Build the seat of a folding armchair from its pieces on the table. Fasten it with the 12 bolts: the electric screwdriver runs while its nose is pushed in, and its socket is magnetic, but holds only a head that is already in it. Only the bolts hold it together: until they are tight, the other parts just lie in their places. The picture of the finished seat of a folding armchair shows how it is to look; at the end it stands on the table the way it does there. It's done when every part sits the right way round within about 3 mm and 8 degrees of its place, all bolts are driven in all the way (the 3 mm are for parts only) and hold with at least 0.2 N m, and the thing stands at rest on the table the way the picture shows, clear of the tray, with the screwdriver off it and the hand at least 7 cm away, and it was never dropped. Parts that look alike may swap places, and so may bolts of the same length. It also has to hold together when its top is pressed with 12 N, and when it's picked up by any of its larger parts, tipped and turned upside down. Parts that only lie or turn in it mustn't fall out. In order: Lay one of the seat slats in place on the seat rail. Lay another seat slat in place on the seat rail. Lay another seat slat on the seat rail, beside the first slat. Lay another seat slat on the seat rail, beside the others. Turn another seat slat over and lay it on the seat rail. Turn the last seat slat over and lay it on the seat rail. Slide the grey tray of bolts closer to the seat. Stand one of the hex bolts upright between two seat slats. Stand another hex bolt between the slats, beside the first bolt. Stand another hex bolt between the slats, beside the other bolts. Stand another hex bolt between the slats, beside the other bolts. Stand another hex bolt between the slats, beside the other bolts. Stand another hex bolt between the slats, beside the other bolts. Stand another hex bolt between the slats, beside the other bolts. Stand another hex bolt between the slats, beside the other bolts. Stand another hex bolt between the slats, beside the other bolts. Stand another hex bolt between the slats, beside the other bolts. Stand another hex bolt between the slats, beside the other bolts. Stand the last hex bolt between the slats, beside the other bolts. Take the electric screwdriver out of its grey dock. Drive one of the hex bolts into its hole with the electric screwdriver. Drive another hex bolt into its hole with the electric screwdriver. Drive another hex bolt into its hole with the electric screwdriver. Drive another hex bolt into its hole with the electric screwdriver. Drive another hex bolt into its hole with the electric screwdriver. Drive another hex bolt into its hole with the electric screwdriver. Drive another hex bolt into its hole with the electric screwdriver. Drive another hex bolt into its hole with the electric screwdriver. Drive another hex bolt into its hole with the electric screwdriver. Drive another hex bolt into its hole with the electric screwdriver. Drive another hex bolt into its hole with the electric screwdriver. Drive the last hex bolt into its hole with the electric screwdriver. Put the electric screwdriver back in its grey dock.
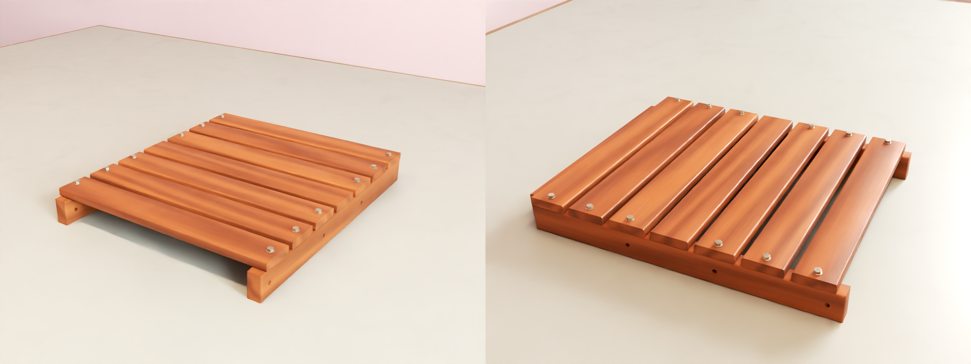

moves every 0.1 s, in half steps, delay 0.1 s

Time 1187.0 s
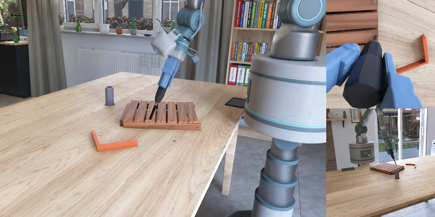C518 R500559493463591484472473408029e552410503

R519504507494500513500
R512496508497500510500
R507488506499500504500
R503480505
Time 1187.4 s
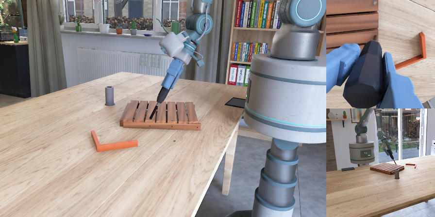C518 R502560495456588482474468409029e552410505

R502478507
R500484506
R501492502
R502496501
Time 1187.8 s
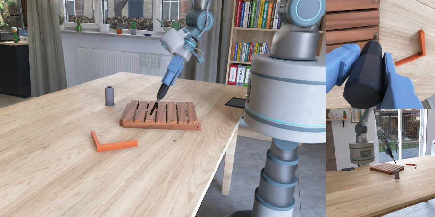C518 R502557495455587482474468409029e554409506

hold
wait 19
R504494501
R504490501
R508488502501502498500
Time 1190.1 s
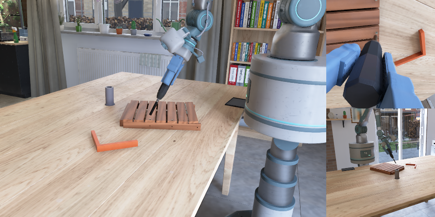C518 R502557495455587482475468409029e555408506

R512488503501502496500
R513490506502502494500
R513492506502502492500
R514494508503502490500
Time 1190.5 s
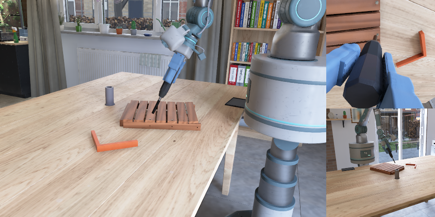C518 R504555496459590483472470409029e557406505

R514494508503502490500
R515494506502504492500
R515494506504504493500
R517494507504502493500
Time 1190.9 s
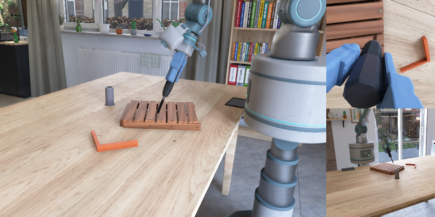C518 R507555498465593486467474409029e559405505

R516494509502502492500
R518494509503502490500
R516494509503504490500
R517494507502504492500
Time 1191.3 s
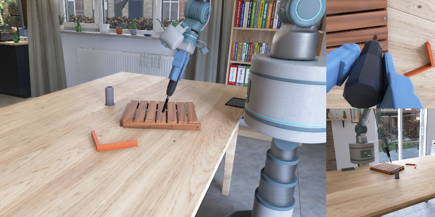C518 R510554499471595489464478409029e561403505

R516494509504504493500
R516494509505502491500
R513494506502502492500
R513494506502504492500
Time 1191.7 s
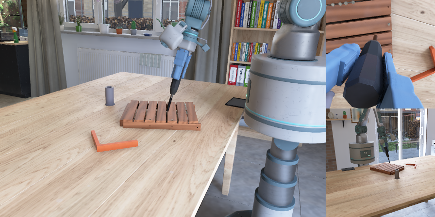C518 R512553501475597491461482410029e563402505

R514494508503504490500
R516494509505502491500
R518494509505504491500
R518494509505504491500
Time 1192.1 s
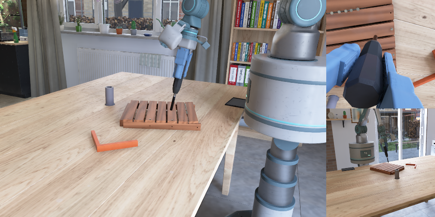C518 R514552502481598494458486410029e564402504

R516494509505504491500
R516494509502504492500
R516494509502504492500
R517494507505502491500
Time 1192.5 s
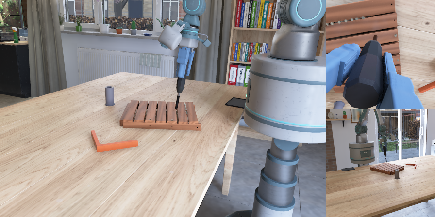C518 R517552503487599496455491411029e564401504

R515494506505502491500
R515492506504504493500
R516492509504504493500
R515496506504502493500
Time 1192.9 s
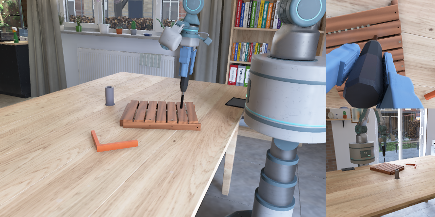C518 R520551505494600499452496412029e565401504

R511500505504502495500
R507502504501502496500
R505500504
R503498503501500498500
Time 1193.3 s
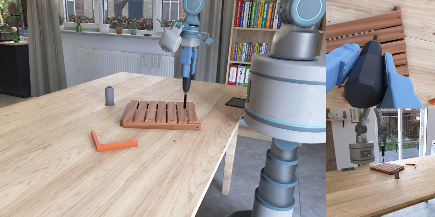C518 R521552505497600500451499413029e564402504

R504498501
hold
hold
hold
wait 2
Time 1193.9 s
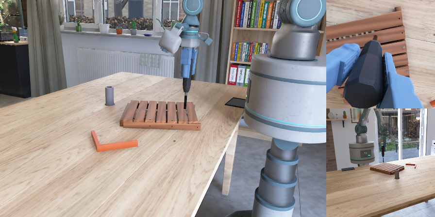C518 R522552505497600501451499413029e563402504

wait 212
R505496505
R508496508500498500500
R509494511
R509494511500498500500
R506496508
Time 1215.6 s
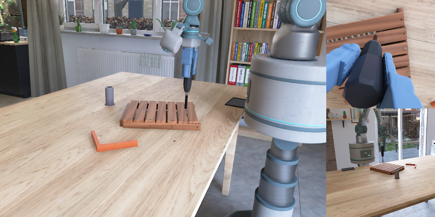C518 R523552507497600501452499412029e564401505

hold
hold
hold
hold
hold
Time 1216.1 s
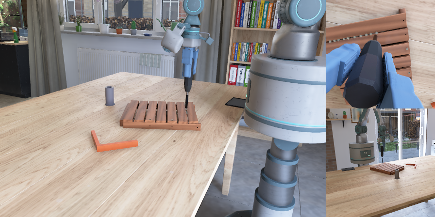C518 R523552508498600501453499412029e564401505

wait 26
R504498499
R509506496499496502500
R512512495
R509514496502498501500
R504514499
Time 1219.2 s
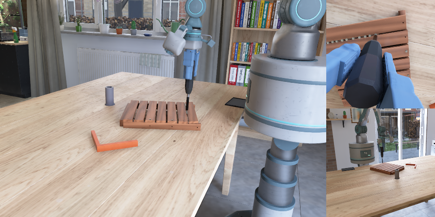C518 R524555507497600501454499411029e562403505

R502510501
R502504501
hold
hold
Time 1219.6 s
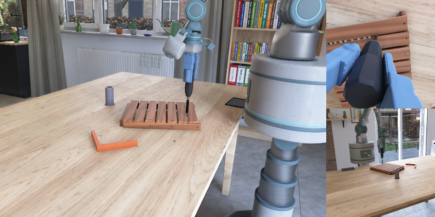C518 R524557507497600501455500411029e560404504

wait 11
R504498501
R504500501
R502500501
R502500501
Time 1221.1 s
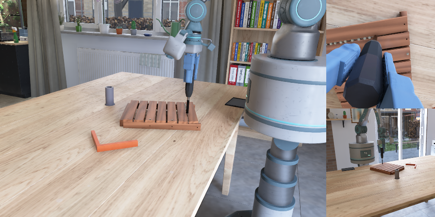C518 R525558507497600501454500411029e560404505

hold
hold
hold
hold
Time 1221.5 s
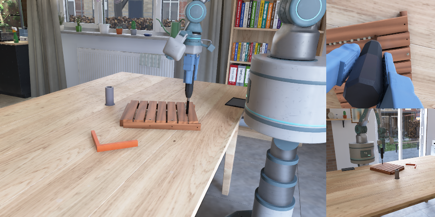C518 R524558507497600501454500411029e559405505

hold
hold
hold
hold
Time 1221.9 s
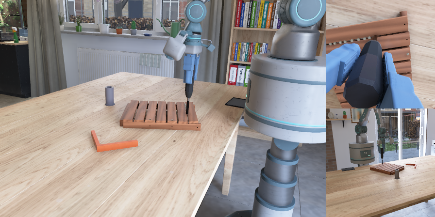C518 R524558507497600501454500411029e559405505

hold
hold
hold
hold
hold
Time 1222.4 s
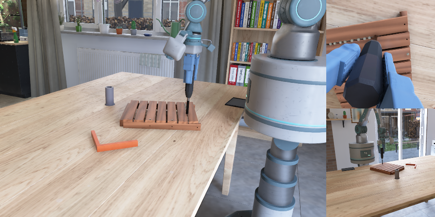C518 R524558507497600501454500411029e559405505

hold
hold
hold
R502494501
R502490501
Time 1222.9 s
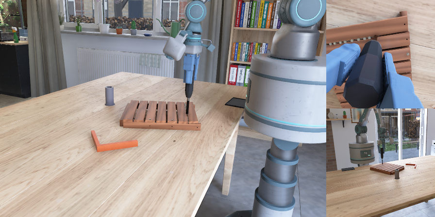C518 R524558507497600501454500411029e559404505

R502486501
R502482501
R502478501
R499474498
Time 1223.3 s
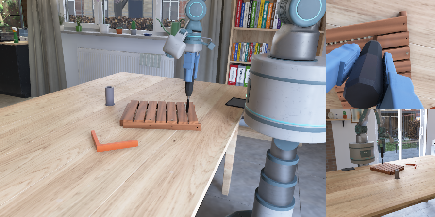C518 R524556507497600501454500411029e562403504

R493474496
R474476491
R454480485
R430486477
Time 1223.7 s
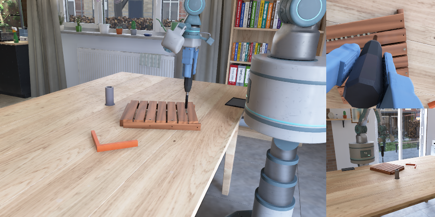C518 R520551505497600501454500411029e564402503

R411492467
R402496463
R400498462
R404496463
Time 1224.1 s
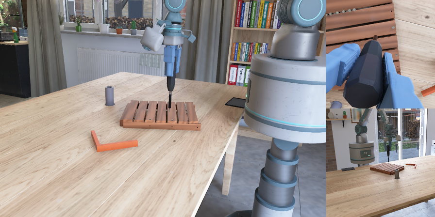C518 R500550498498600501455500411029e554409499

R410496465
R421498470
R434500476
R455502483
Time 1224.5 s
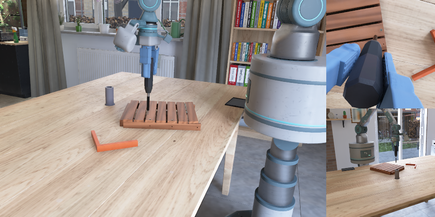C518 R481551490498600501455500411029e546417495

R477502492
R492500498
hold
hold
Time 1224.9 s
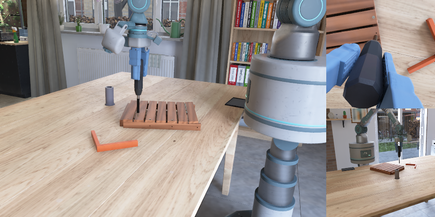C518 R476552488497600501455499411029e544419495

hold
hold
hold
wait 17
R506496500
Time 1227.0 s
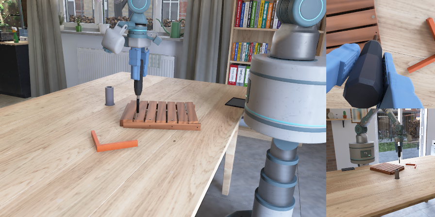C518 R476552489497600501455499411029e544419495

R508500500
R508502500
R508504500
R506504500
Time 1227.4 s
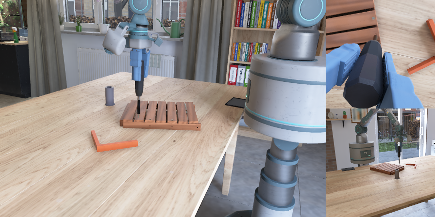C518 R477553488497600501455499411029e544419494

hold
hold
R504496501
hold
R504498501
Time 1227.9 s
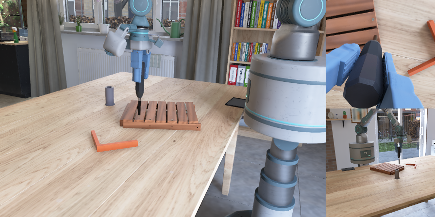C518 R477554488497600501455499411029e543419494

hold
hold
R502496501
hold
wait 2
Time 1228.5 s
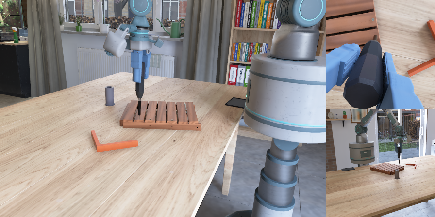C518 R477554488497600501455499411029e543419494

hold
hold
hold
hold
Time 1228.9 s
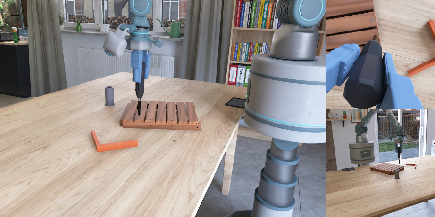C518 R477554488497600501455499411029e543419494

hold
hold
hold
hold
hold
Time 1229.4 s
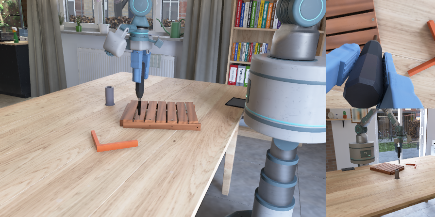C518 R477554488497600501455499411029e543419494

hold
R504494501
R504492501
R502490501
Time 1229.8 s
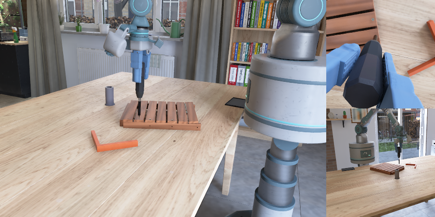C518 R477554488497600501455499411029e543419494

hold
hold
hold
R504498501
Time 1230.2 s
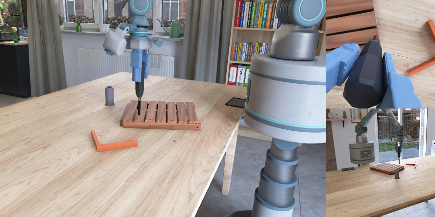C518 R477554488497600501455499411029e544419494

hold
R502498501
R502498501
R502498501
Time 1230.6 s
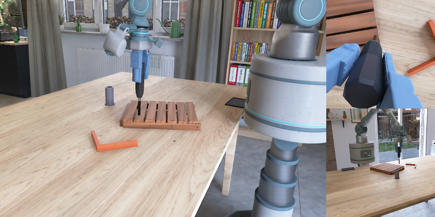C518 R477554488497600501455499411029e543419494

R502498501
R502498501
R502500501
R501502502
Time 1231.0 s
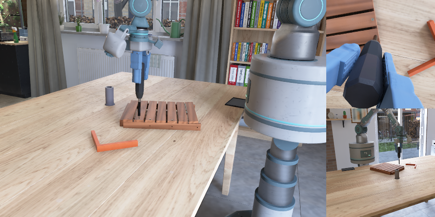C518 R477555488497600501455499411029e543420494

R503504503
R504504501
R504504501
R502502501
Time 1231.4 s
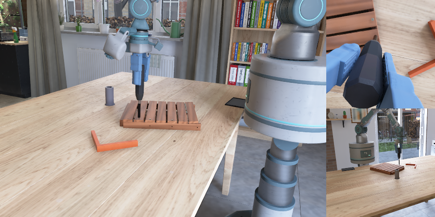C518 R477557488497600501455499411029e542421494

R504496501
hold
hold
hold
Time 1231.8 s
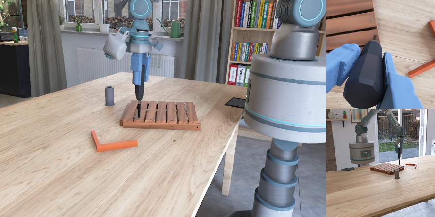C518 R477557488497600501455499411029e542421494

hold
hold
hold
hold
hold
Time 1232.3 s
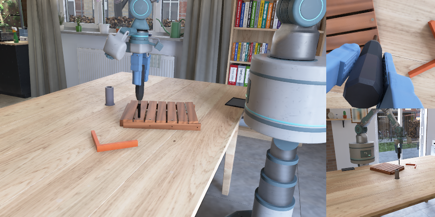C518 R477557488497600501455499411029e542421494

hold
R502500501
R502504501
R502506501
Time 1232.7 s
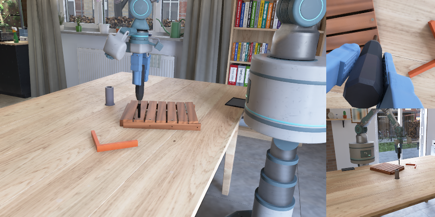C518 R477557488497600501455499411029e542421494

R504506501
R504506501
R504506501
R502506501
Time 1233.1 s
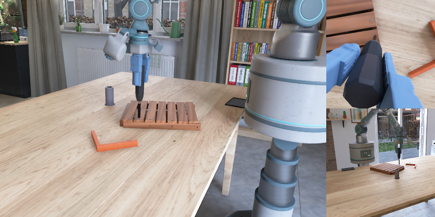C518 R477557488497600501455499411029e542421494

R502508501
hold
R504506501
hold
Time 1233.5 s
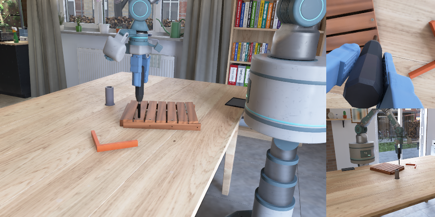C518 R477558488497600501455500411029e541422494

R503508503
hold
hold
hold
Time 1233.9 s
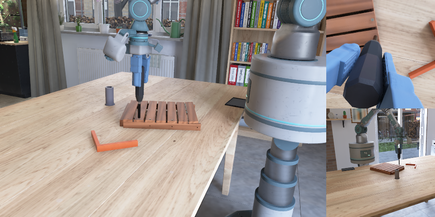C518 R477558488497600501455499411029e541422494

R504508501
hold
hold
hold
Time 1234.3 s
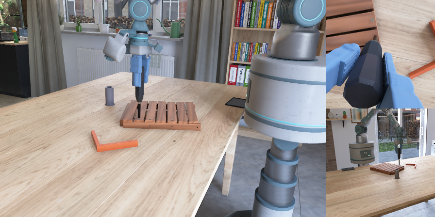C518 R477558488497600501455499411029e541422494

hold
R504508501
hold
hold
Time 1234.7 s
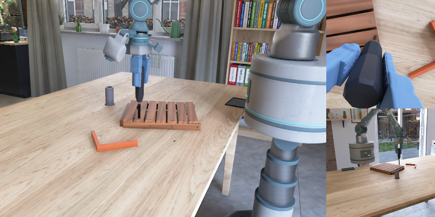C518 R477558488497600501455499411029e541422494

hold
R504508501
hold
hold
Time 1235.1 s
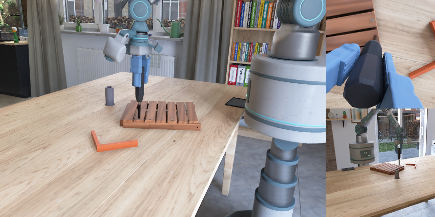C518 R477558488497600501455500411029e541422494

hold
R503508503
hold
R504508501
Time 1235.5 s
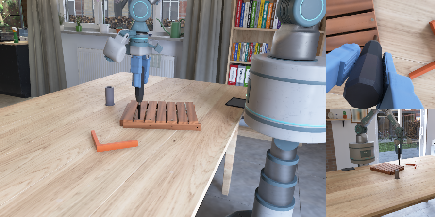C518 R477559488497600501455499411029e541422494

R504508501
hold
hold
hold
